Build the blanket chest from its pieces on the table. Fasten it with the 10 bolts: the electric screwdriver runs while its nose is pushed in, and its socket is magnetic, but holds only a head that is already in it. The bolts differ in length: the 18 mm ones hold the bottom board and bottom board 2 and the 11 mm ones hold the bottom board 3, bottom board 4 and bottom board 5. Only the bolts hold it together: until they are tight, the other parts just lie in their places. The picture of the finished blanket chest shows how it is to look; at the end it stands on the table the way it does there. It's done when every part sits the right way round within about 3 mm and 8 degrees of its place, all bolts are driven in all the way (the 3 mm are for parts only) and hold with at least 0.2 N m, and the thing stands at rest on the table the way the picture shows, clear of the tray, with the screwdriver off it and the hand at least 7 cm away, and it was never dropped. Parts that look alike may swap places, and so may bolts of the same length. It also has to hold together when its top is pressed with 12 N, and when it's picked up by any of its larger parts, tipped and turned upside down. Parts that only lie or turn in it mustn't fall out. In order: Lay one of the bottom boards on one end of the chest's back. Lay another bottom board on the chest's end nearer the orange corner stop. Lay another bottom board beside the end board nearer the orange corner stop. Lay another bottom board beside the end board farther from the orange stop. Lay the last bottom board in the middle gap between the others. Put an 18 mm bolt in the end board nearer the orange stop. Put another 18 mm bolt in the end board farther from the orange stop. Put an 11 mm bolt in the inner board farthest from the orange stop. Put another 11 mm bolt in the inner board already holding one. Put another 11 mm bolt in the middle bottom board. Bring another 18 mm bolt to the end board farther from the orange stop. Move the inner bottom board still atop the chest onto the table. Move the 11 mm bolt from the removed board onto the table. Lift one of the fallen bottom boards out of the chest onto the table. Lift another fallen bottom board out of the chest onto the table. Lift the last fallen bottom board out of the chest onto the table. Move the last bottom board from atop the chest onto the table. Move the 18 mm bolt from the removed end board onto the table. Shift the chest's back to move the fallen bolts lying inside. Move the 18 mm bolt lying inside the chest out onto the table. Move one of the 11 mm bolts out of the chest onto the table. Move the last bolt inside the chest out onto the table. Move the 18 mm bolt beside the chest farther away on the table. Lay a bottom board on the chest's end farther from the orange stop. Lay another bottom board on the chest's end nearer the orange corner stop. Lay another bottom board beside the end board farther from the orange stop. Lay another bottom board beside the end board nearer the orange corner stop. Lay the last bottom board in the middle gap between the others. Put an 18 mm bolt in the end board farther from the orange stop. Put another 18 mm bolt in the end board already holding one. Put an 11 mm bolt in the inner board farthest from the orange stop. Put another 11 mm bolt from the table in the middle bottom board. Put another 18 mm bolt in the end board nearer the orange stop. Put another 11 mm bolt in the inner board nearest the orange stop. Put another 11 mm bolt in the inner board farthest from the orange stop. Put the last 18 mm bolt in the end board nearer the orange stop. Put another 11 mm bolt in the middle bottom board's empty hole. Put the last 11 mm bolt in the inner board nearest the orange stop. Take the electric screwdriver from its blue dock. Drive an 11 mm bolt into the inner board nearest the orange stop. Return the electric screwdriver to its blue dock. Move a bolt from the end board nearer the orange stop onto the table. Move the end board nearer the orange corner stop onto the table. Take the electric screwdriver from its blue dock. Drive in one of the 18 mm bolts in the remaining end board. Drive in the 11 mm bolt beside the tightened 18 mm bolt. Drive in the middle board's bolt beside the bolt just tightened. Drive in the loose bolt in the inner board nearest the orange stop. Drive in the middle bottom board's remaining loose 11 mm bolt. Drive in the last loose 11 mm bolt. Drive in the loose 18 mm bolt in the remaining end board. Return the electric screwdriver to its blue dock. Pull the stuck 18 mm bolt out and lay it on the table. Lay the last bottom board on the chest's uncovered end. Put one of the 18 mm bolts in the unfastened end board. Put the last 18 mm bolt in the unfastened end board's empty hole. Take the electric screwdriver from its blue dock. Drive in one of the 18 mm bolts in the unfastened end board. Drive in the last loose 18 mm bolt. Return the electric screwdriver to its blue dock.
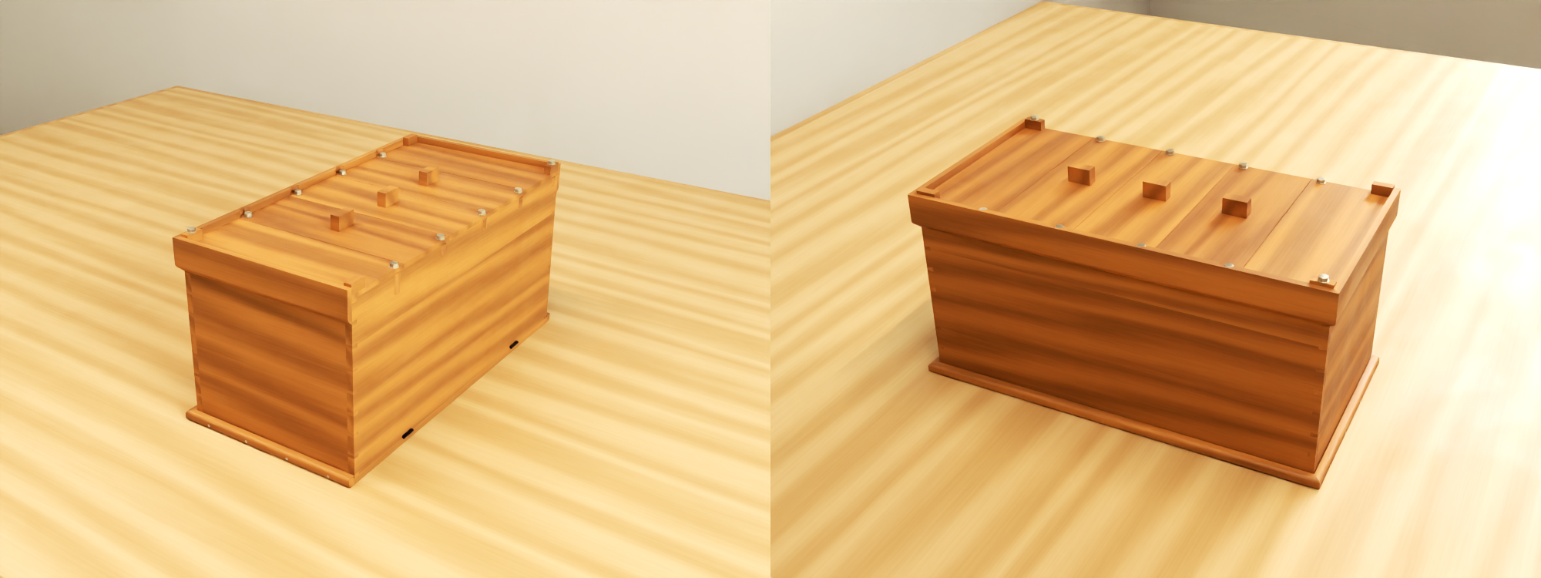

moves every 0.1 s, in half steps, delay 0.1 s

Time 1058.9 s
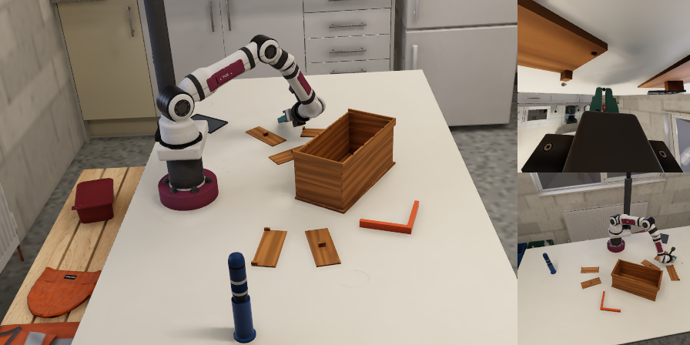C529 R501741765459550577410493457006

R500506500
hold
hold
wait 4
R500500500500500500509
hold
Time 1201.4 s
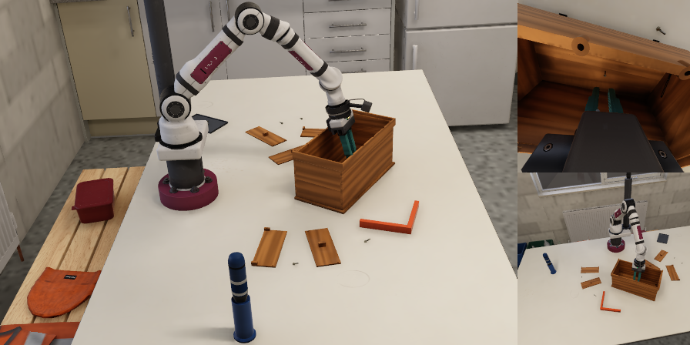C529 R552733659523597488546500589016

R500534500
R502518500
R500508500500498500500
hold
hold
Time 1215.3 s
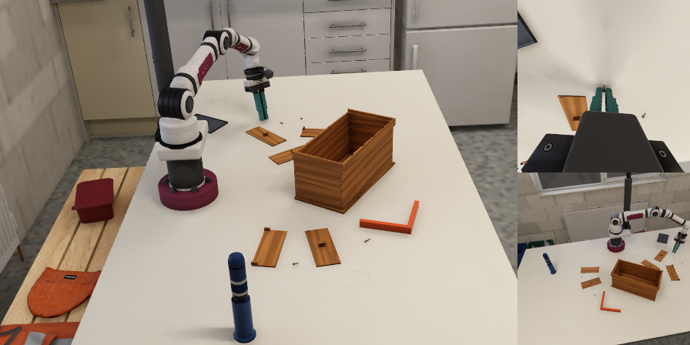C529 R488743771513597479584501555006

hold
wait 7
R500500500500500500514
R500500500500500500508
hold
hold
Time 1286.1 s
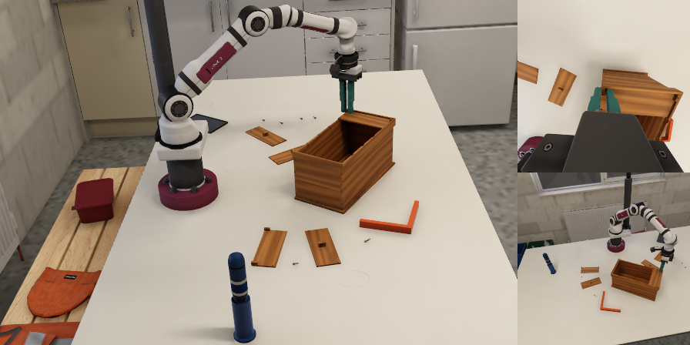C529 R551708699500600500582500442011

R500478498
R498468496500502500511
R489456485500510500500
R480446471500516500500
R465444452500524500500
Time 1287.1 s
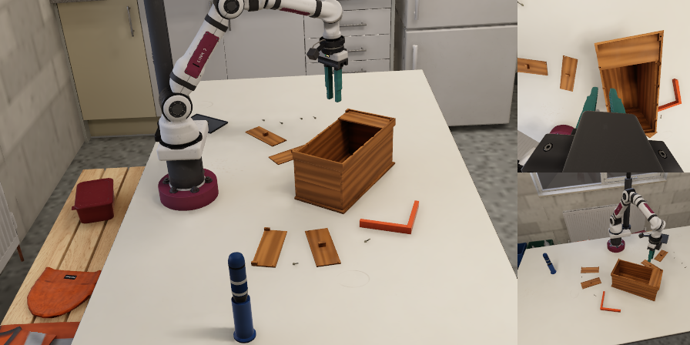C529 R538689680501600501562500421022

R437500405498528504500
R437504403498528504500
R437514401498528502500
R439522401498526502500
R439532405498526504500
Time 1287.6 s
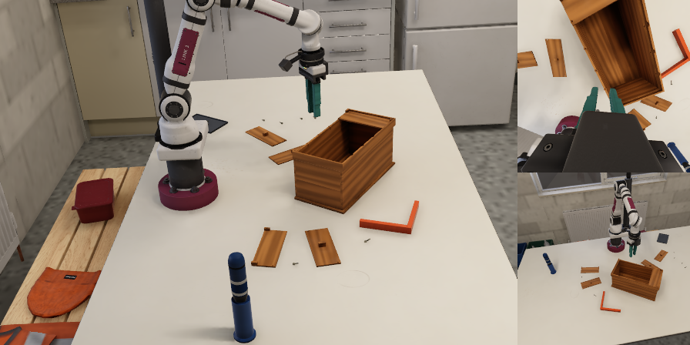C529 R522690656501600501540500408022

R441538407496526504500
R441544411496526502500
R441548413498526502500
R441552415498526502500
R446558419496524502500
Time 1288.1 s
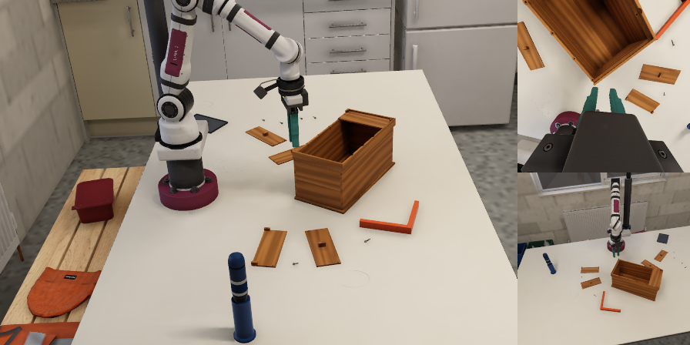C529 R507700632501600501518501402022

R448566425496524502500
R452574429498526502500
R456582434498526500500
R459588438496526500500
R465586448496524500500
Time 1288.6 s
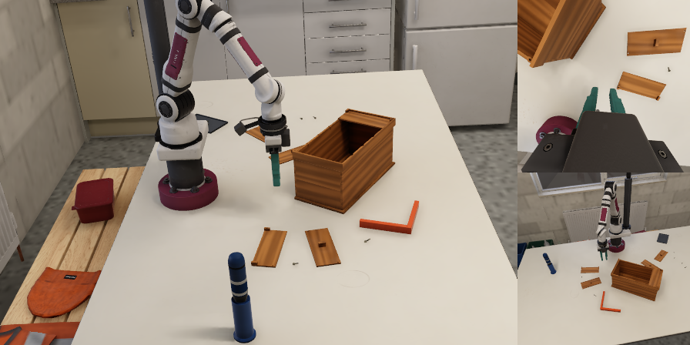C529 R495718613500600502495502400022

R472578457498520502500
R480560467498516502500
R487542477496512500500
R493524488
hold
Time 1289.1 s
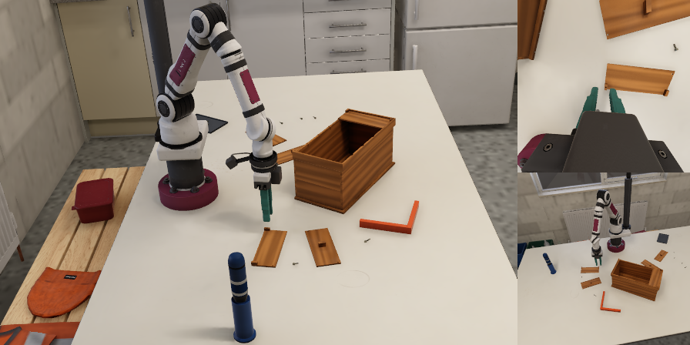C529 R488735603500600501479501402022

R500502498
R500500498500500500500
R500500500
hold
hold
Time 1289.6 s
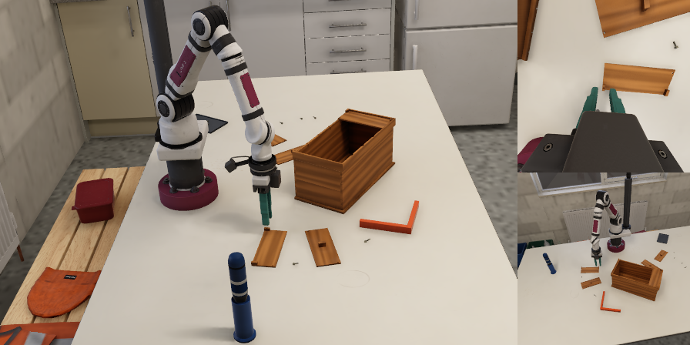C529 R488736603500600500478500402022

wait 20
R500502500500500500496
R500504500
R500510500
R500518498
R500524498
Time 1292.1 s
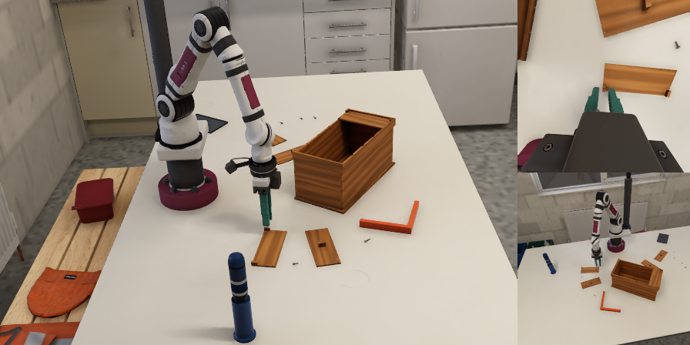C529 R488738603500600500478500402018

R500526500
R502524500
R502516498
R500508498
R500504498
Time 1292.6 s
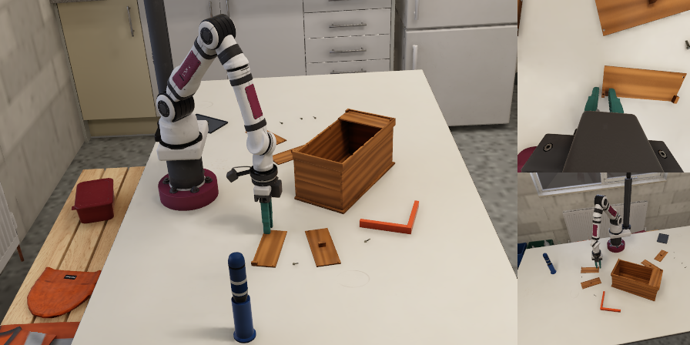C529 R488743602500600500478500402018

R500502500
hold
R500500500500500500482
hold
hold
hold
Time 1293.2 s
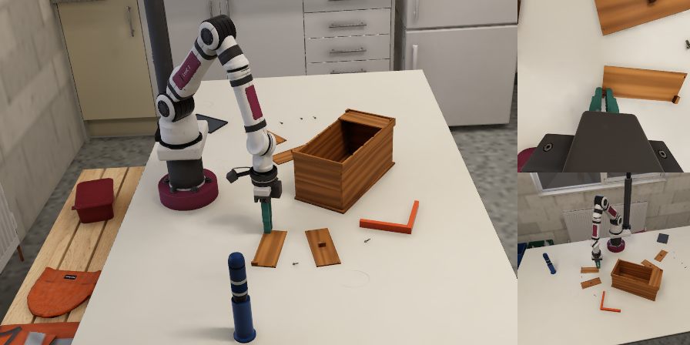C529 R488744602500600500478500402006

hold
hold
hold
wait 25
R500496502
R500490502
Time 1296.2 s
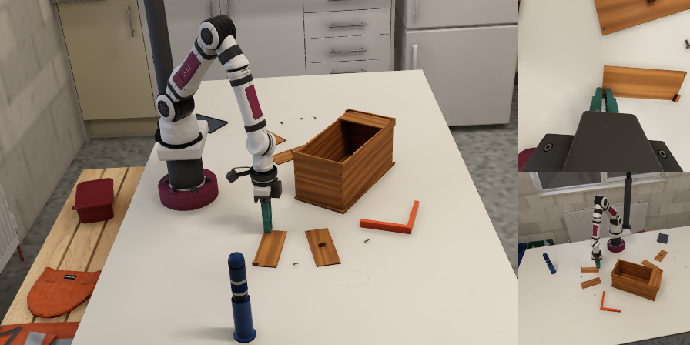C529 R488744602500600500478500402006

R500476504500498500500
R504456506500494500500
R511438511500486500500
R517426517500476500500
R523418527502468502500
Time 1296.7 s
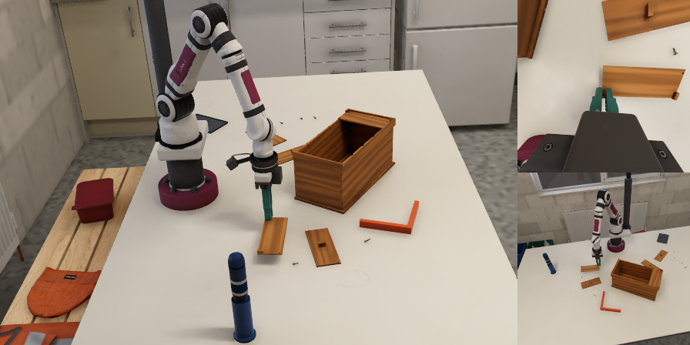C529 R489733604500600499485499401006

R528412539502460502500
R533412548502456500500
R535412554502456500500
R537416558502458500500
R540422564502456500500
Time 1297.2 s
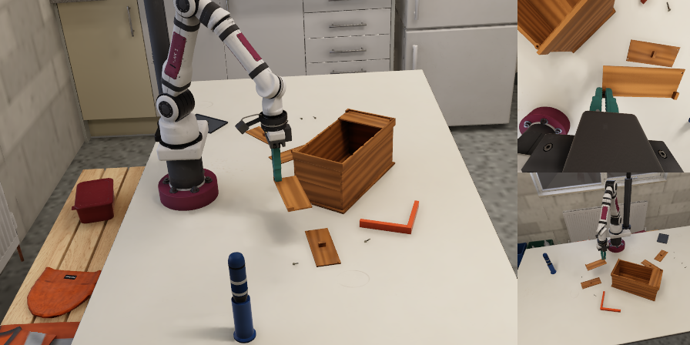C529 R498708617500600499524499403006

R538430570502454500500
R534438574504452502500
R532454574504448502500
R532476574502444500500
R528502567502448500500
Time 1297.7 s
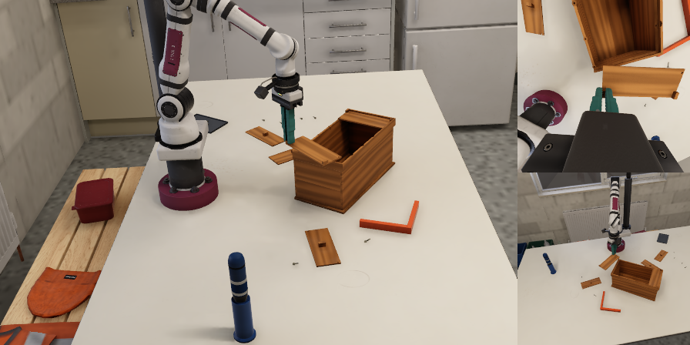C529 R507694633500600499560499420006

R521522553502458500500
R512530535502468498500
R505526520502480498500
R502518508
hold
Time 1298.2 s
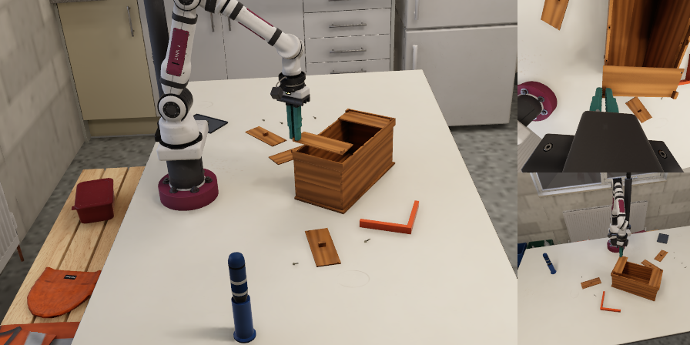C529 R510700643500600500581500441006

R500502500500498500500
hold
R500500500500500500500
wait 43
R500502500
R500506500500502498500
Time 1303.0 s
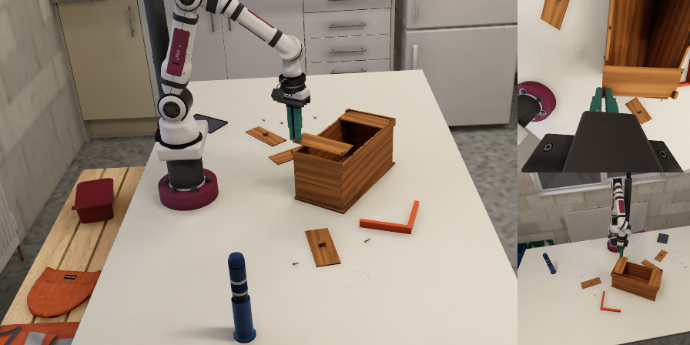C529 R510700643500600500581500442006

R500512500498502498500
R500516498498504496500
R500522498498504496500
R500524498498504496500
R500520498
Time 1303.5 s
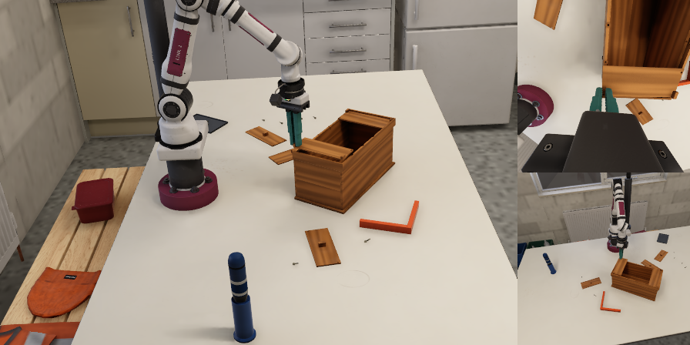C529 R510705643502600498580497439006

R500514496498502498500
R500510496
R498506496
hold
R500500498
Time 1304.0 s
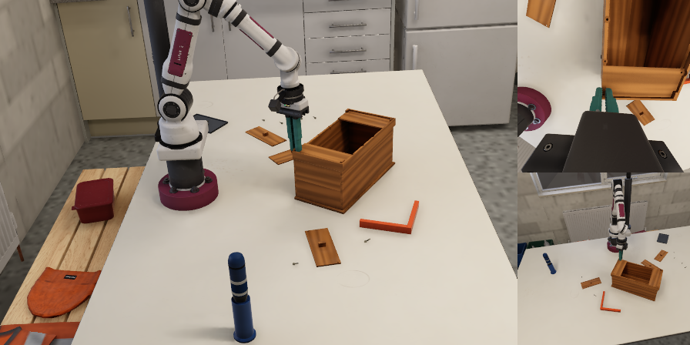C529 R510708642504600497579495439006

hold
hold
R500502500
hold
R500500500
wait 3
R500500500500500500509
hold
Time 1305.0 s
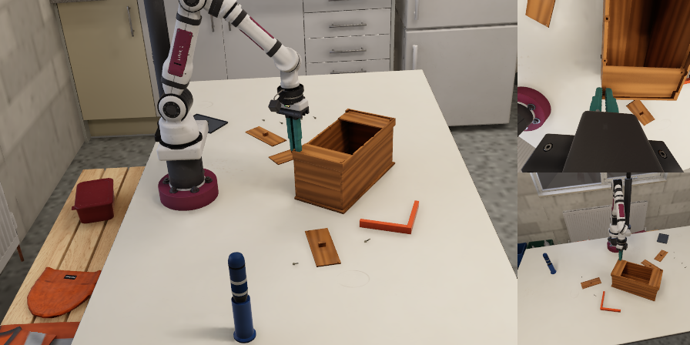C529 R510708642503600497579495439006

R500500500500500500514
R500500498500500500505
hold
hold
hold
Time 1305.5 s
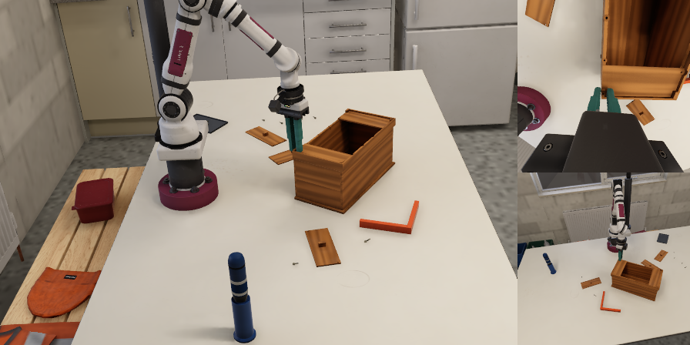C529 R510708642504600497579495439011

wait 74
R500496500
R500490500
R500478502
R500466504500496500513
R501458516500488500500
R500456532502478502500
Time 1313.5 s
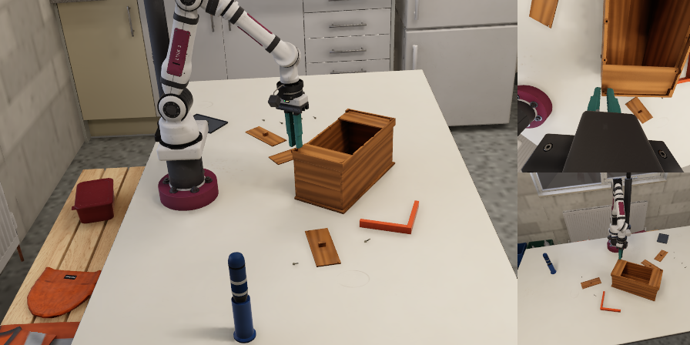C529 R510703642504600497579495439011

R499468554502466502500
R498484572500458502500
R499510586500454502500
R499534592502454502500
R497552594502456502500
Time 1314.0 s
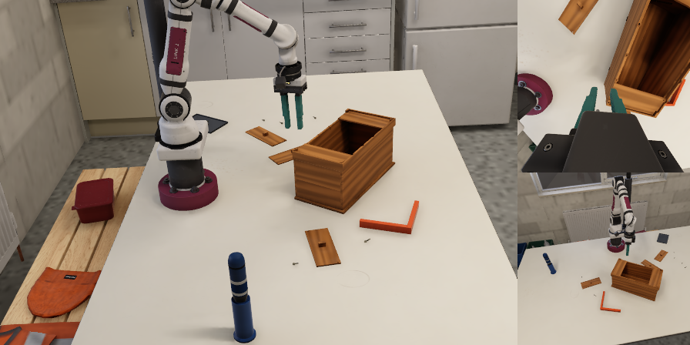C529 R510697657503600497594496466024

R497560594502460502500
R499564590504462502500
R503568584504464502500
R500570580504464502500
R498572578504464502500
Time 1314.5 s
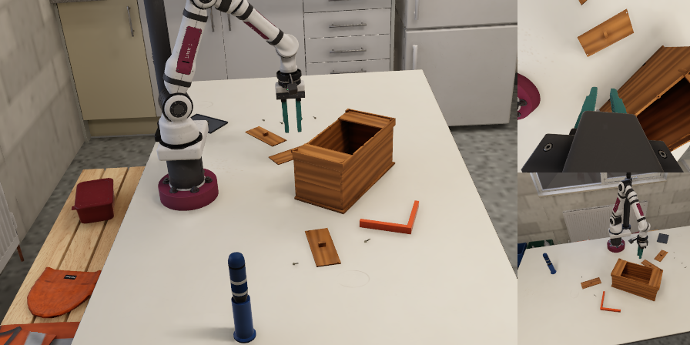C529 R510713680502600498600498501024

R498574578504462500500
R500574576502460500500
R500564570502460500500
R497552560504462502500
R498536544504470502500
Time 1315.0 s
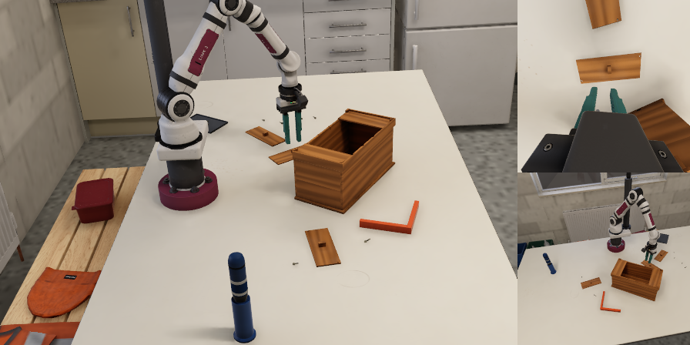C529 R510731700501600498594500535024

R500522530502480500500
R499510516502490500500
hold
hold
hold
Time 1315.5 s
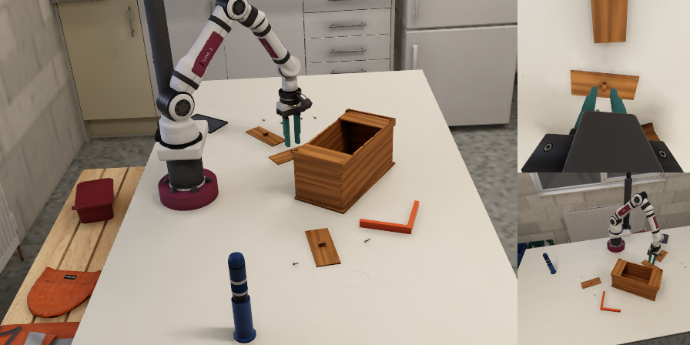C529 R510736707500600499587501550024

hold
hold
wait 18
R500500500500500500496
R500504500
R502506500
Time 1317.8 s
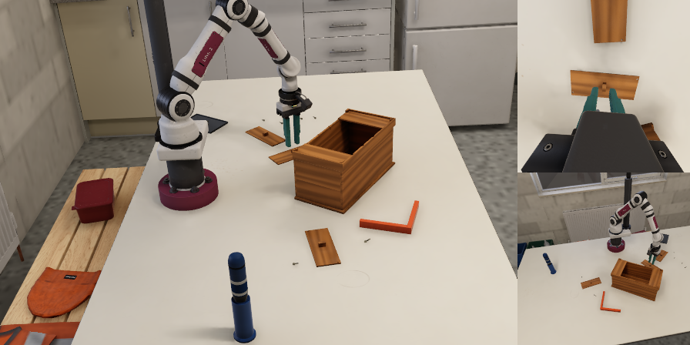C529 R510736707500600500587500550020

R502514498
R500522498
R500526500
R500526500
R500520500
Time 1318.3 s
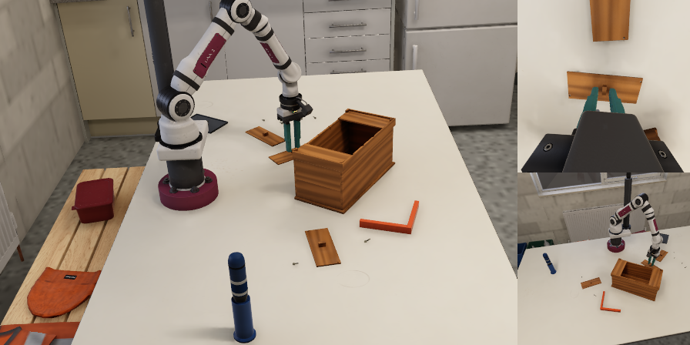C529 R510741707500600500587501550020

R500514500
hold
hold
R500500500500500498480
hold
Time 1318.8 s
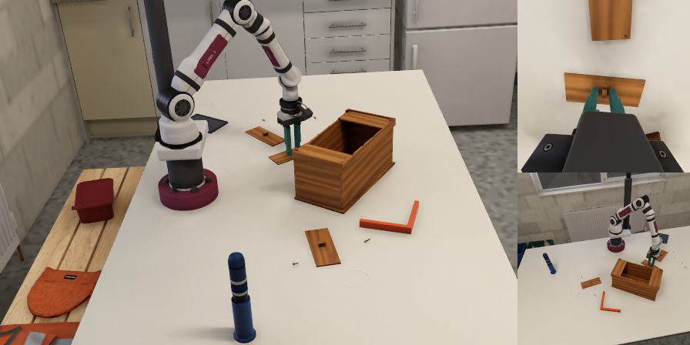C529 R510744707500600500587500550020

hold
hold
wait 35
R500498500
R502492500
R502480500
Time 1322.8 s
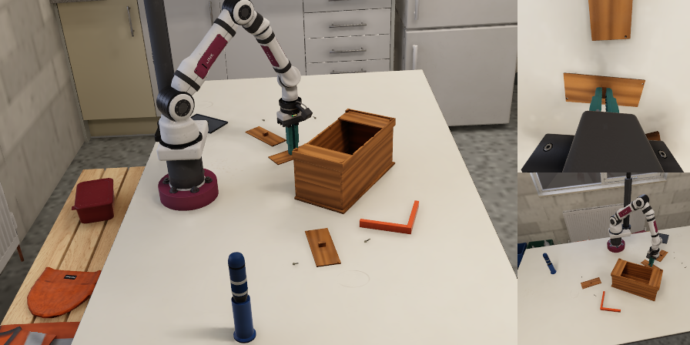C529 R510744707501600500587500550007

R502462498500504500500
R502442494500508502500
R509422489500514502500
R515406487500518502500
R519400483498522500500
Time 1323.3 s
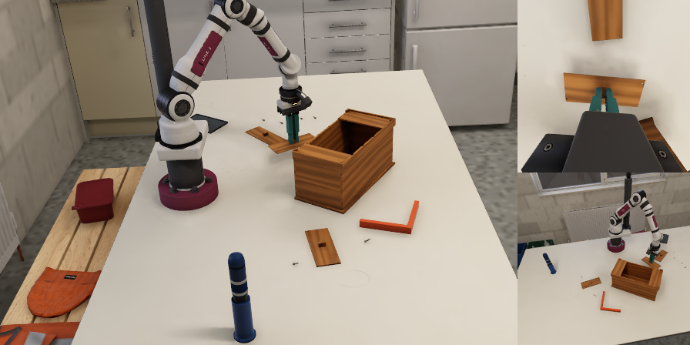C529 R511732705500600501589499545007

R525398477498526500500
R531400472498528500500
R538402468498528502500
R544408466498530502500
R548412463498532500500
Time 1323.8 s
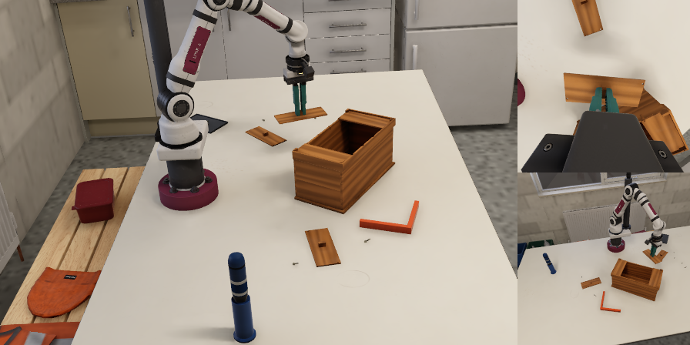C529 R518705699500600500597500524007

R556420461498534500500
R562430457500536500500
R569448450500540500500
R573466446498546498500
R575492444498548498500
